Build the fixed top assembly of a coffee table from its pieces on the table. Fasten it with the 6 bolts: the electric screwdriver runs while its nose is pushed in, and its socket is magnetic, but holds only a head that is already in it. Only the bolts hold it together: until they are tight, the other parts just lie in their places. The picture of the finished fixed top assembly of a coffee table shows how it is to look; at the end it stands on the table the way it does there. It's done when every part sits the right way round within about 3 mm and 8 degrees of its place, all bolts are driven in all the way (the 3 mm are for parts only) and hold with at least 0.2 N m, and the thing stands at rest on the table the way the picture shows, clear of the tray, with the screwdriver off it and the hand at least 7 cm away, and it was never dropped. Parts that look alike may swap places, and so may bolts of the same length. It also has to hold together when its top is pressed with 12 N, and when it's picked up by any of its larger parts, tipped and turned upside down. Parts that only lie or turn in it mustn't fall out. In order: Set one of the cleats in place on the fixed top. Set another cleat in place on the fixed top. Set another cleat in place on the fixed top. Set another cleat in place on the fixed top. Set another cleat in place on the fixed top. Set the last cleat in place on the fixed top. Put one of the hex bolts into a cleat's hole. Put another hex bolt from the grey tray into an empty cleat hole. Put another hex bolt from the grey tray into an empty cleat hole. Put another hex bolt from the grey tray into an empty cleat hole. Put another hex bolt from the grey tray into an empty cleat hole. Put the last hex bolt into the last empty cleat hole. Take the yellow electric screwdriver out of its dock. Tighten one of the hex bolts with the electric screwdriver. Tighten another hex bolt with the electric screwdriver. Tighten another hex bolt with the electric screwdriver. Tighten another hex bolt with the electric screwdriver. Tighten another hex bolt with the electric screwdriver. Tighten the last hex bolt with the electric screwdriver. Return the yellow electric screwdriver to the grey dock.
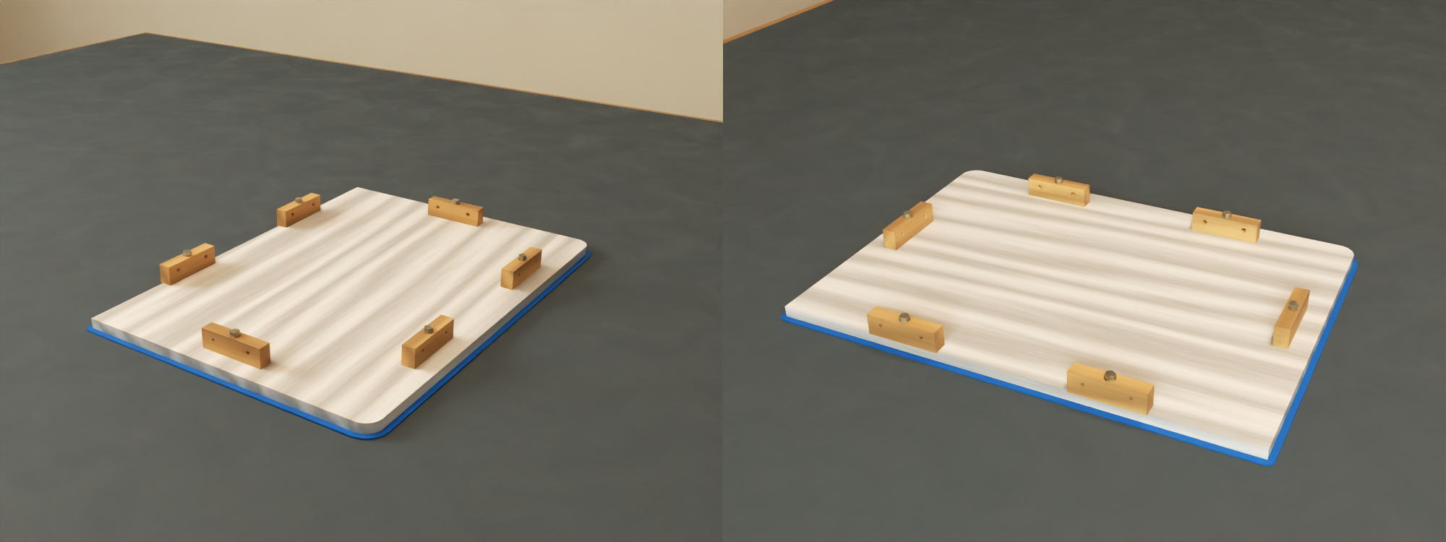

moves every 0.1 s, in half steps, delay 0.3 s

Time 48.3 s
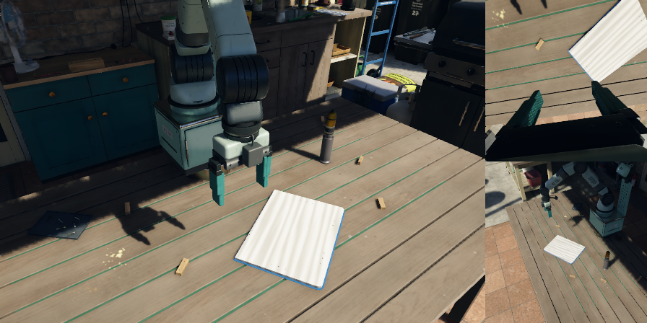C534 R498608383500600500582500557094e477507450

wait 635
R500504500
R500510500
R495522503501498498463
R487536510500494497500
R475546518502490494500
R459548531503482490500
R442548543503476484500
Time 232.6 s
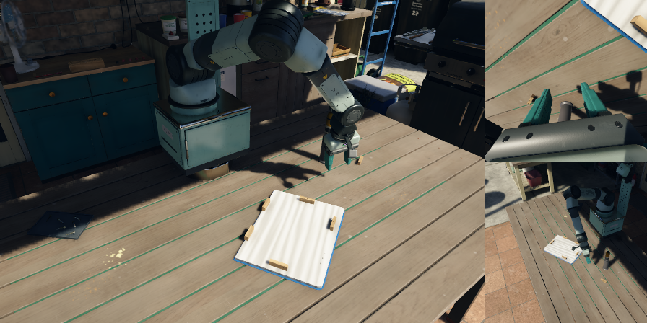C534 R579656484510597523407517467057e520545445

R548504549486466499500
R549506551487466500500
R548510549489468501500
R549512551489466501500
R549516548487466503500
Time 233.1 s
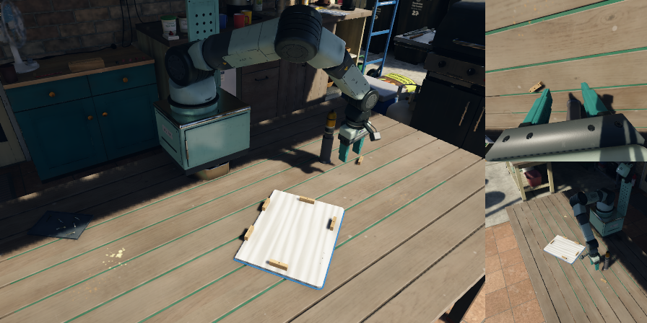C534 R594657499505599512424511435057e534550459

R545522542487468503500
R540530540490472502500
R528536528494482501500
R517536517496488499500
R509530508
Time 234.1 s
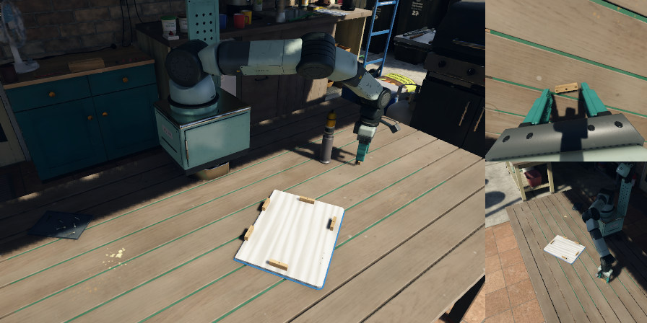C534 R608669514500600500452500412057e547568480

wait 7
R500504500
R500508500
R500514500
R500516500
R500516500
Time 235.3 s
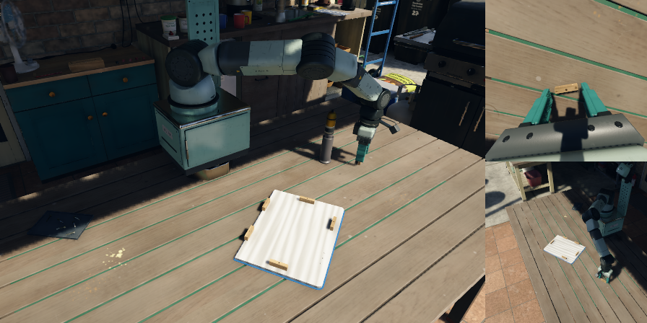C534 R608670514500600500452500412057e547568480

R502514501
R500512500
hold
R500504500
hold
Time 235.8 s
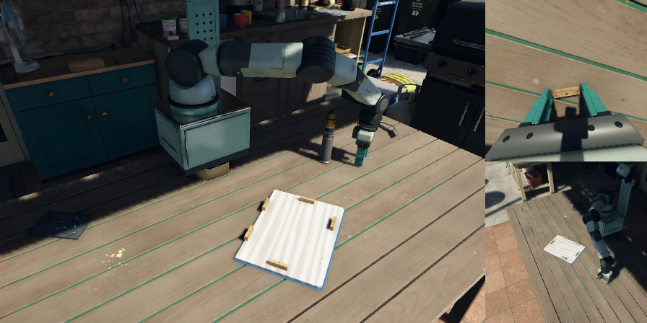C534 R608674514500600500452500412057e548571480

R500500500500500500460
R501498498500500500460
R500500500500500500460
R500500500500500500460
R500500500500500500490
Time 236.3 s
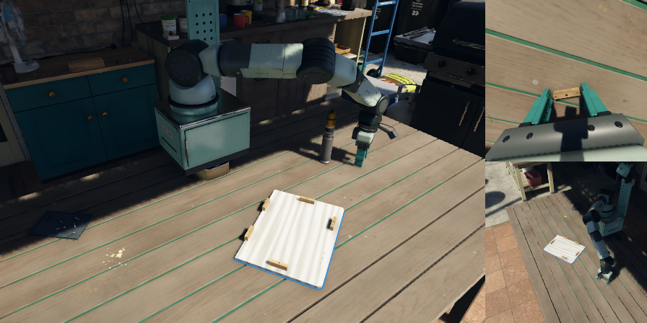C534 R608674514500600500452500412049e548571481

R500500500500500500490
R500500500500500500490
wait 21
R498496499e498502493
R498490499
R497478495500502500500
R492462491500506500500
R479454475500512500500
R464454455500520500500
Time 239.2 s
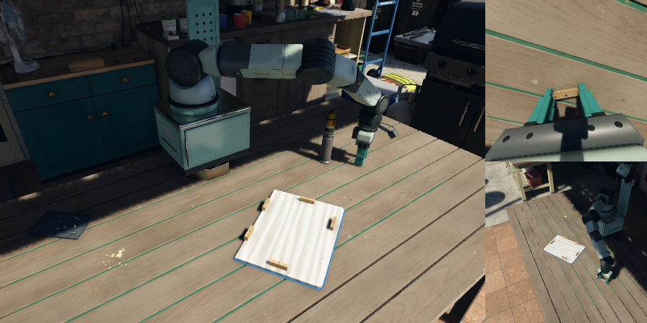C534 R608673514500600500452500412046e547570479

R451460439500528500500
R444470433502534501500
R439476429502534501500
R438482424500536503500
R440486425500536503500e454460452
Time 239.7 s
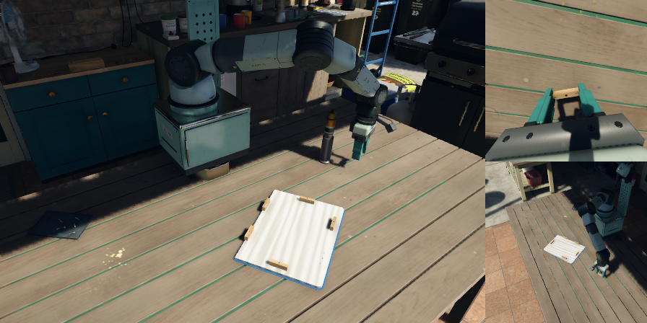C534 R599661503501600500437501422046e540554468

R439490427500536500500
R439492427500536500500
R437494425499536502500
R439496427499536502500
R442498429500534500500
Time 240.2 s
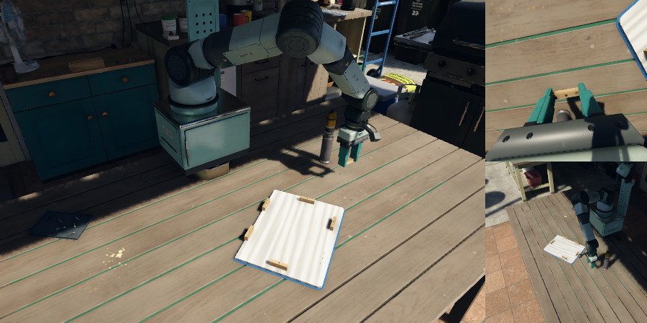C534 R583657482501600500414501448046e527542455

R438498424502536501500
R439500427500536503500e451484465
R440504425499536502500
R438504424499536502500
R438506424500536500500
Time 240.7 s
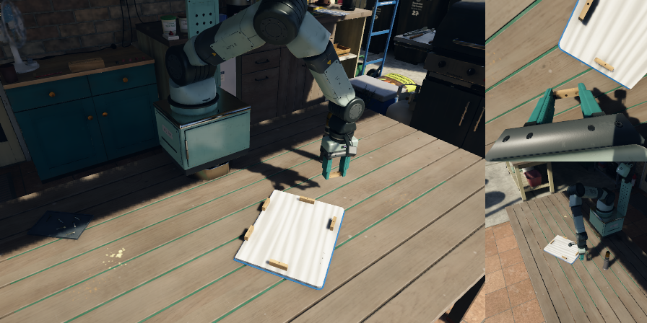C534 R567656462500600500402500480046e515535446

R439510427500534500500
R439512427500536500500
R439514427499536502500
R443520430499532502500
R446528433500532500500
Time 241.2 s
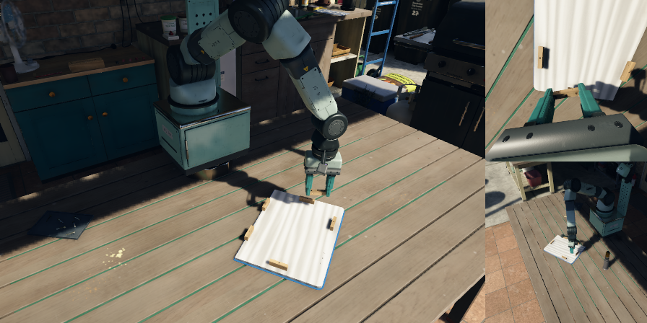C534 R550658441500600500401500514046e503532438

R456534446498526499500
R468540463498518499500
R482538480499510502500
R494528492
R500516497
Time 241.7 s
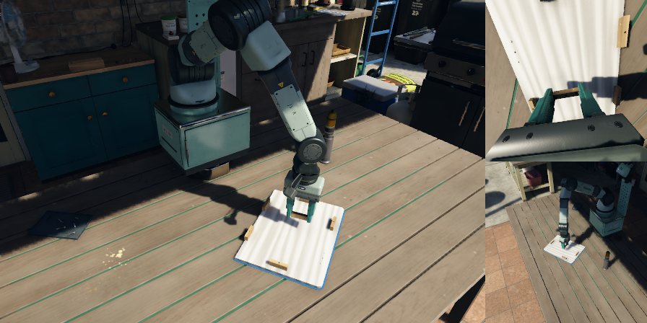C534 R537666424500600500409500541046e496537432

hold
R500500500
hold
hold
hold
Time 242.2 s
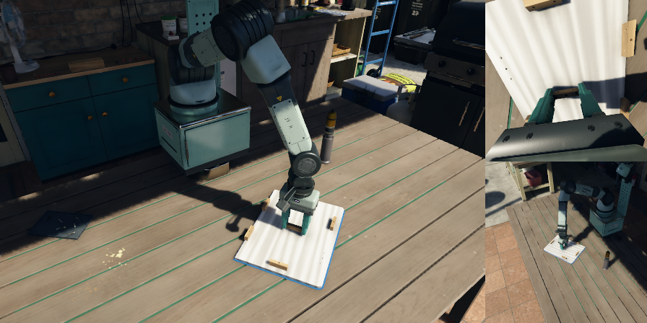C534 R535671422499600499410499543046e498540431

hold
R500500500501500498500
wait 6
R500502500
R500506500
R500506500
R500504500
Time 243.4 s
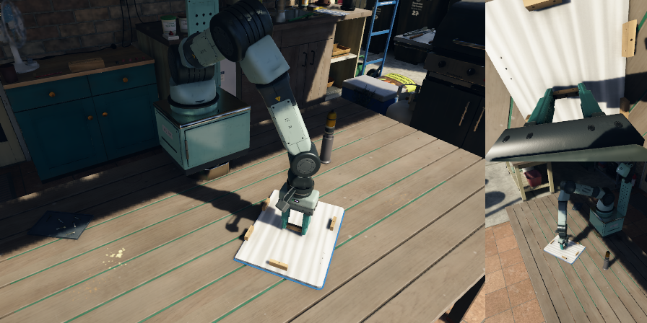C534 R535671422500600500410500543046e497540430

hold
R502502501
R502502501
hold
hold
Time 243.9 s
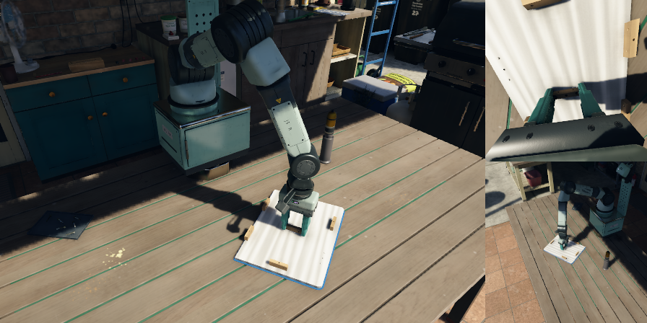C534 R535672422500600500410500543046e498541430

hold
hold
R500502500500500500515
R500502500500500500511
hold
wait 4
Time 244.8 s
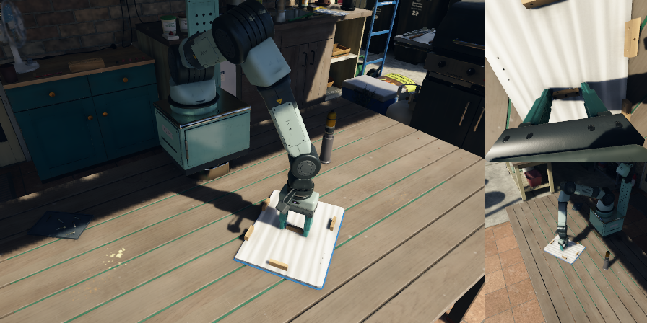C534 R535672422499600500410500543057e498541430

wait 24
R500496500
R500490500500502500500
R500486500501506498500
R500484500503512497500
R498484499505518497500
R498486499507526498500
R500488500510530498500
R500490500511534499500
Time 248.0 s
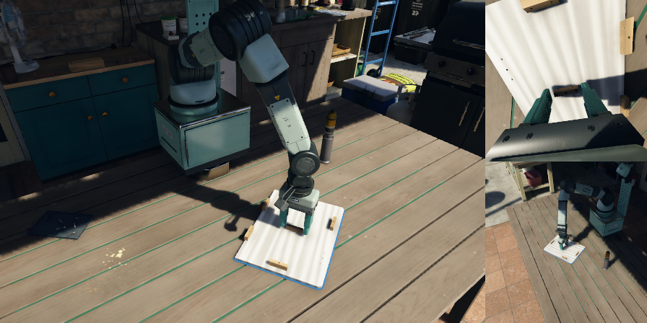C534 R535669423501600501413500549057e495539430

R502492501513536497500
R500494500511536499500
R500494500511536499500
R500496500511534499500
R500496500513534500500
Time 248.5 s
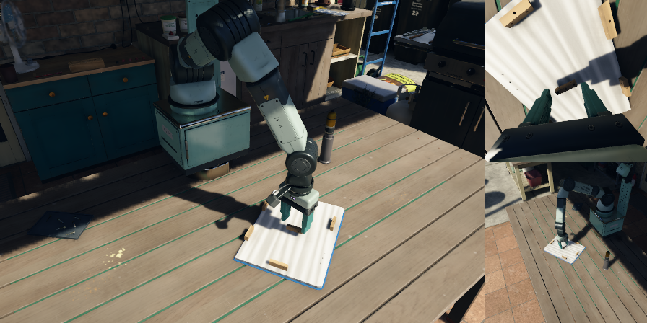C534 R535666422504599510432496573057e489539427

R500496500513536500500
R500496500513534500500
R500496497514536501500
R500496500515534504500
R499498502515534504500
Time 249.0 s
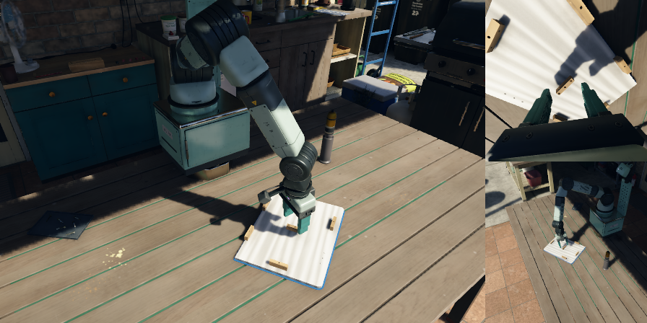C534 R535665422509598519460486590057e484541424

R500498500515534504500
R500498500515534504500
R500498500515532504500
R500498500516534505500
R500498500515534507500
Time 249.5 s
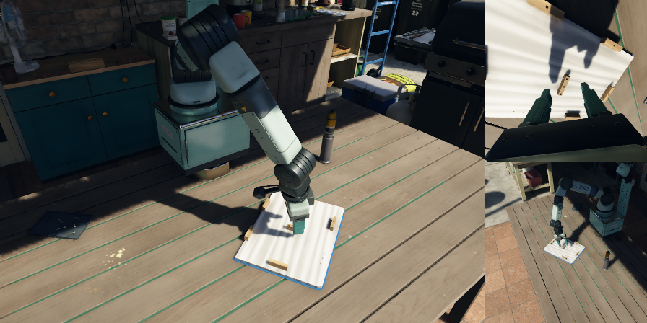C534 R535664422513595528491473596057e481543422

R500498500515532507500
R500498500516532508500
R501498498516532508500
R500498500518532510500
R500500500518532510500
